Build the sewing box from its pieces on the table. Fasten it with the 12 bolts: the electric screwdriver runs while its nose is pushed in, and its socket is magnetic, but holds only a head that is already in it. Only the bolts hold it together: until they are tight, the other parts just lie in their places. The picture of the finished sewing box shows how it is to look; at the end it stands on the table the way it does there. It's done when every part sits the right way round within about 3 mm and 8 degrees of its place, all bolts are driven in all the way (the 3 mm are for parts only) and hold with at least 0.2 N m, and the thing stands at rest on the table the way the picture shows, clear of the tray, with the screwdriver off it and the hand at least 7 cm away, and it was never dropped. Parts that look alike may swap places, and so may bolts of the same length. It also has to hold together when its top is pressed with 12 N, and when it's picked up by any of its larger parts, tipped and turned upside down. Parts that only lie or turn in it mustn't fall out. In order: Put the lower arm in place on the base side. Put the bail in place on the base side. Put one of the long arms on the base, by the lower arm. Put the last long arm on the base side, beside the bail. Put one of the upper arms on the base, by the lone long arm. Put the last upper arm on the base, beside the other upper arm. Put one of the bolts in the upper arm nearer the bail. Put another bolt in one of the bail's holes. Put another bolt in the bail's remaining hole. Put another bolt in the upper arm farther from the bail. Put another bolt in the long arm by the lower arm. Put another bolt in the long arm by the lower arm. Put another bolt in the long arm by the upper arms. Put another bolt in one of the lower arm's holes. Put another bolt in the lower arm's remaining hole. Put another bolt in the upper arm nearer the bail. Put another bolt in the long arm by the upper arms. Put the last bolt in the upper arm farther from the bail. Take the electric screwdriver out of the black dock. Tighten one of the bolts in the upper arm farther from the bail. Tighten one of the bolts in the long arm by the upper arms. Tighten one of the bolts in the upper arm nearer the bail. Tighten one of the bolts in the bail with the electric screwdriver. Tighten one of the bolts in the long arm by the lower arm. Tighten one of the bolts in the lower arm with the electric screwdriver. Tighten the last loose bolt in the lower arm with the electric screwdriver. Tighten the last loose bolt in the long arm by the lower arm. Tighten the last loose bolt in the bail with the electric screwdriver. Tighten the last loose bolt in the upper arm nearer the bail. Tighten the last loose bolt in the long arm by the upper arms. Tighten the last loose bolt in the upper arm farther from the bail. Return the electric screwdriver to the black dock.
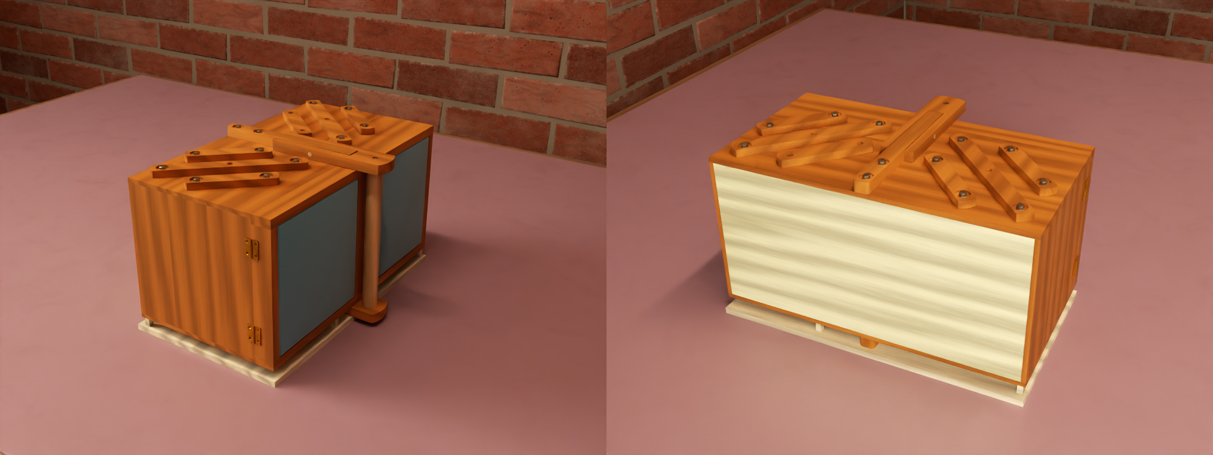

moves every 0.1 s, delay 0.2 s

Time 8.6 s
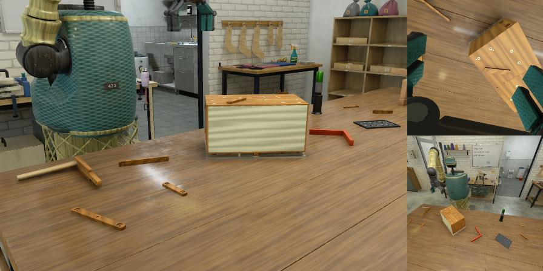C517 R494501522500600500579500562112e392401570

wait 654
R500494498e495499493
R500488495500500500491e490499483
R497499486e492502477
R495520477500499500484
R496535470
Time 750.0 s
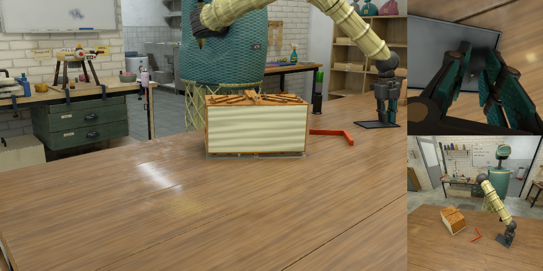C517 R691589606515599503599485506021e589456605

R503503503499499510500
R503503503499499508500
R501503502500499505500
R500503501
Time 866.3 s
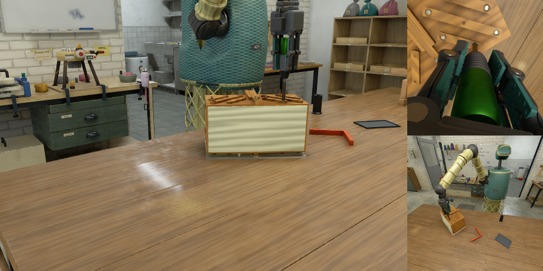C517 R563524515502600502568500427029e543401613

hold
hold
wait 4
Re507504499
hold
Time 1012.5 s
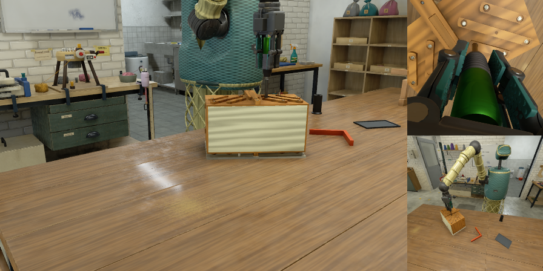C517 R552524526502600502568501427029e543394621

hold
hold
hold
hold
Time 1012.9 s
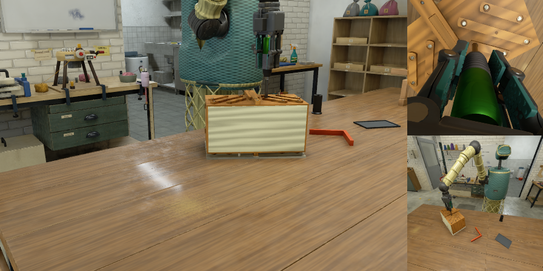C517 R552524526502600503568500427029e543394621

hold
hold
hold
hold
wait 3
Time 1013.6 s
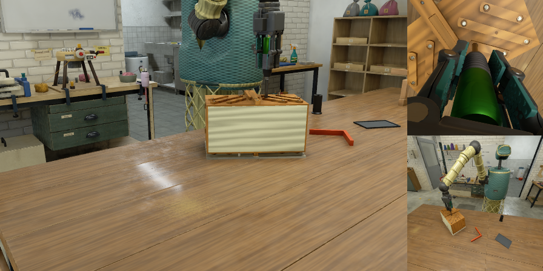C517 R552524526502600502568501427029e543394621

hold
hold
hold
hold
hold
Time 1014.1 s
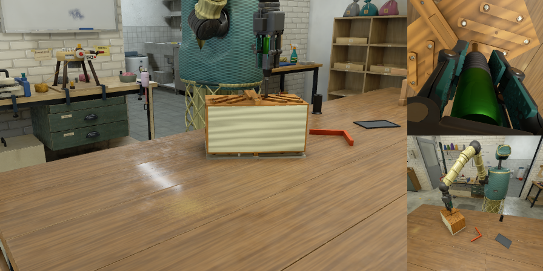C517 R552524526502600502568500427029e543394621

hold
hold
hold
hold
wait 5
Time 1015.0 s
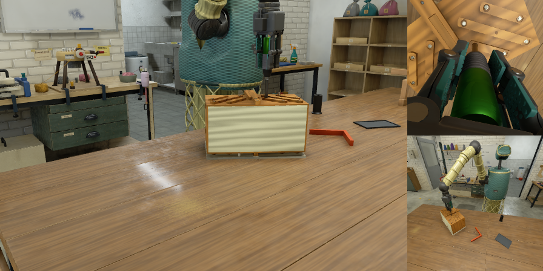C517 R552524526502600502568500427029e543394621

hold
hold
hold
hold
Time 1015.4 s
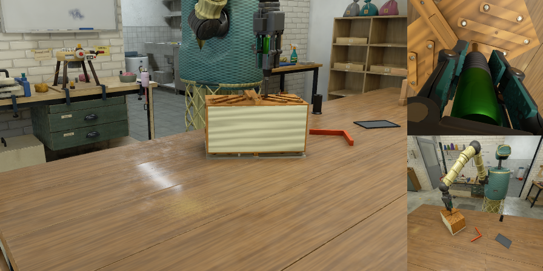C517 R552524526502600502568500427029e543394621

hold
hold
hold
hold
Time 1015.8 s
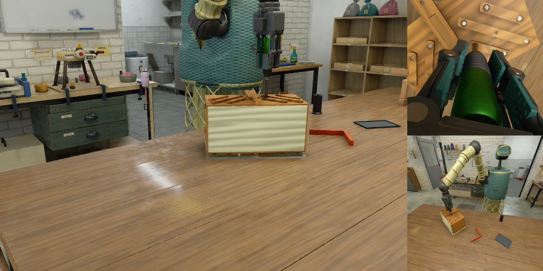C517 R552524526502600503568500427029e543394621

hold
hold
hold
hold
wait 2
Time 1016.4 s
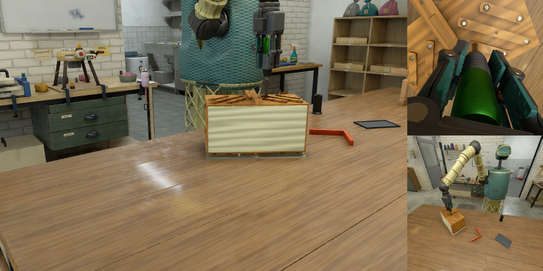C517 R552524526502600503568500427029e543394621

hold
hold
hold
hold
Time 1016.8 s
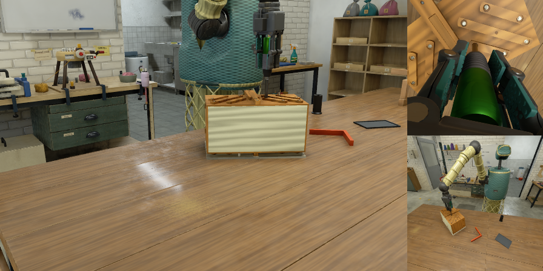C517 R552524526502600503568500427029e543394621

hold
R500497501
R500489501
R500484504
R501481508
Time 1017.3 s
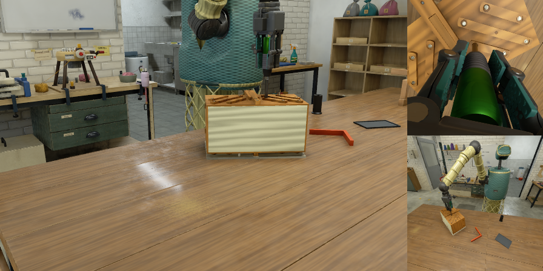C517 R552524526502600503568501427029e543394621

R501485516
R501493524
R501498522
R501499516
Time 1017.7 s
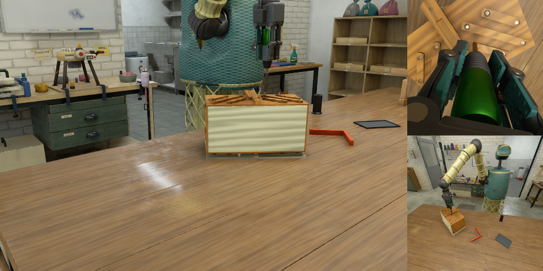C517 R552518530502600503568501427029e542390626

R501499509
R500501504
hold
hold
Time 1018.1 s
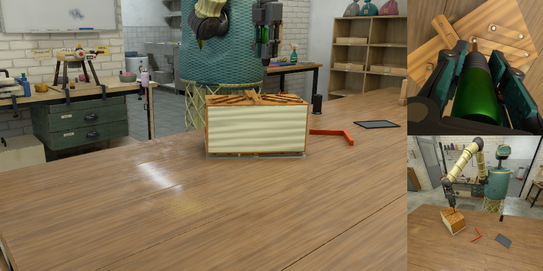C517 R552517537502600503568501427029e543387631

hold
R501499501
hold
hold
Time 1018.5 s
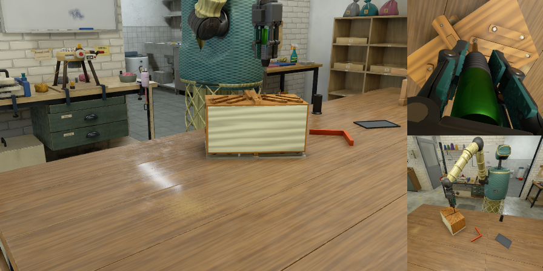C517 R552518537502600503568501427029e543387631

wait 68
R501502502
R501506503
R501509502
R501509501
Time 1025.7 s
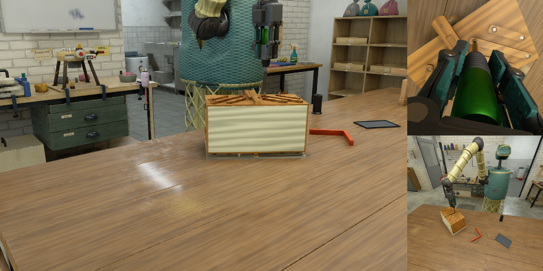C517 R552518537502600503568501427029e543387631

R501508501
R500505501
R500505501
R500504500
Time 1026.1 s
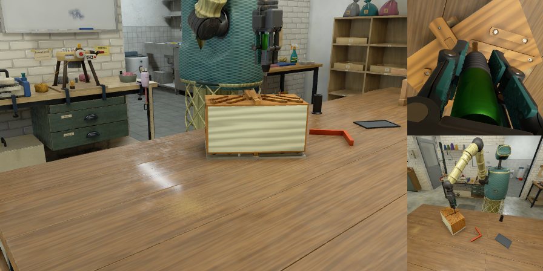C517 R553522538502600503568501427029e544388629

hold
hold
R500504501
hold
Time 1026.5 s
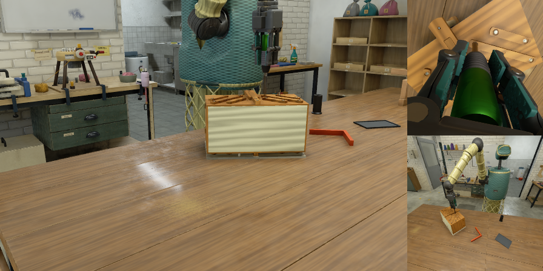C517 R553523538502600503568501427029e544389629

hold
hold
hold
R500504501
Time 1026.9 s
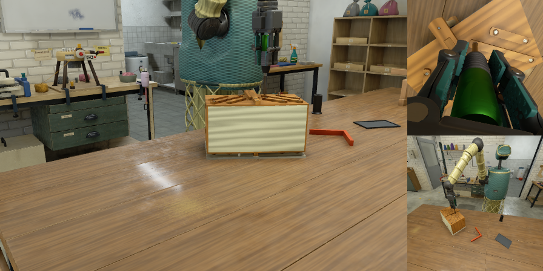C517 R553523538502600503568501427029e544389629

hold
hold
R500504500
hold
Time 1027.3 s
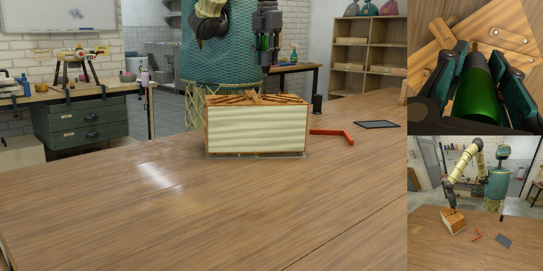C517 R553523538502600503568500427029e544389629

hold
hold
hold
R500504501
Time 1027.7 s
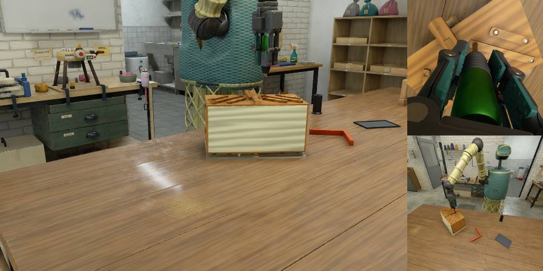C517 R553523538502600503568501427029e544389628

hold
hold
R500504500
hold
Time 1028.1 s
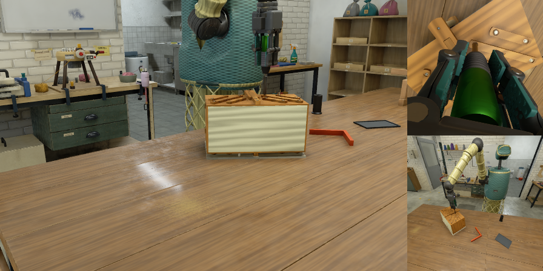C517 R552523538502600503568500427029e544389629

hold
hold
R500504501
hold
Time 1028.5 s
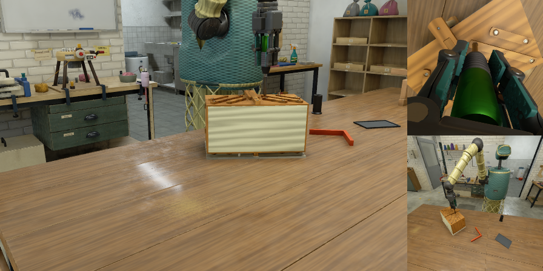C517 R553523538502600503568501427029e544389628

hold
R500504500
hold
hold
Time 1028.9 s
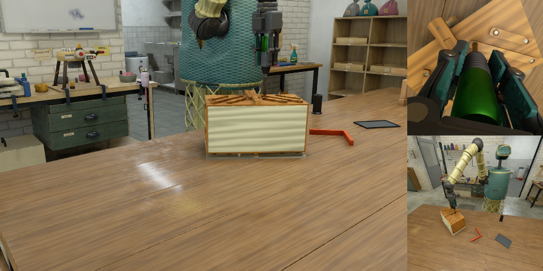C517 R553524538502600503568500427029e544389628

R500504501
hold
hold
R500504500
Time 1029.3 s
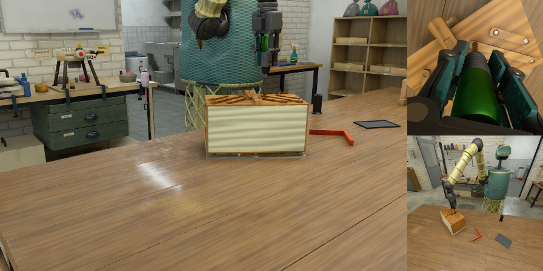C517 R553524538502600503568501427029e544389628

hold
hold
R500504501
hold
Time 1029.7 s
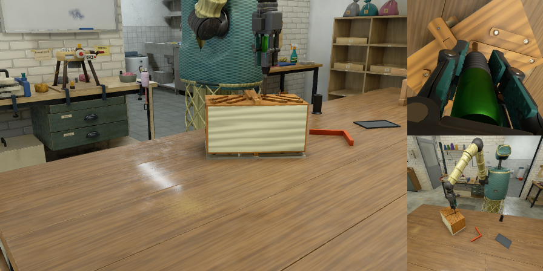C517 R553524538502600503568501427029e544389628

hold
R500504500
hold
hold
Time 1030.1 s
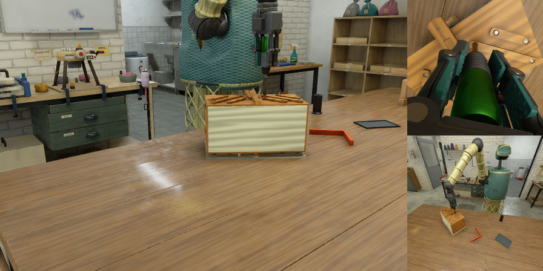C517 R553524538502600503568500427029e544389628

R500505501
hold
hold
R500504500
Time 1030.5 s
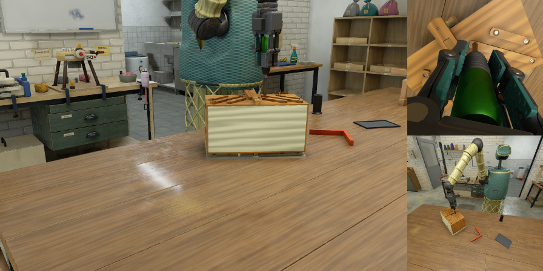C517 R553524538502600503568501427029e544389628

hold
hold
hold
hold
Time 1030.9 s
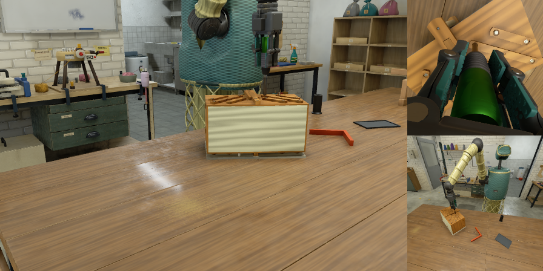C517 R553524538502600503568501427029e544389628

R500504501
hold
hold
R500505500
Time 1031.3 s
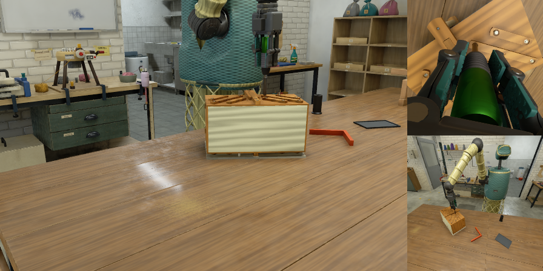C517 R553524538502600503568501427029e544389628

hold
hold
R500504501
hold
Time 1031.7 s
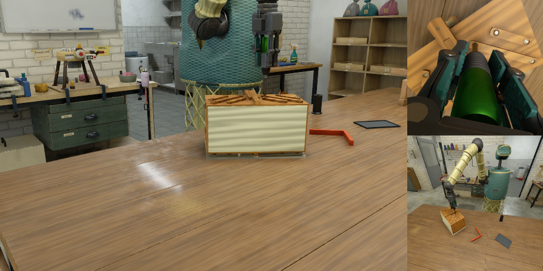C517 R553524538502600503568501427029e544389628

hold
hold
hold
hold
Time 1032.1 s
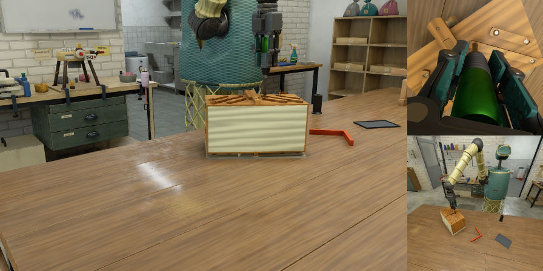C517 R553524538502600503568500427029e544389628

hold
hold
R501497501
R501488501
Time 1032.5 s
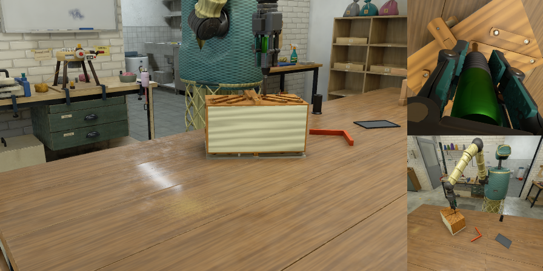C517 R553524538502600503568500427029e544389628

R505483501
R509480501
R517485500
R525493498
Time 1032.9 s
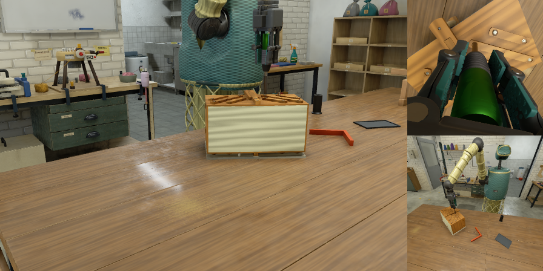C517 R553521538502600503568501427029e544388630

R524499497
R516501498
R508501500
R503501500
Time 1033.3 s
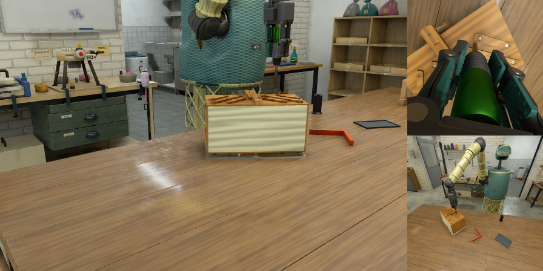C517 R562517537502600503568501427029e549388632

R501501500
hold
hold
hold
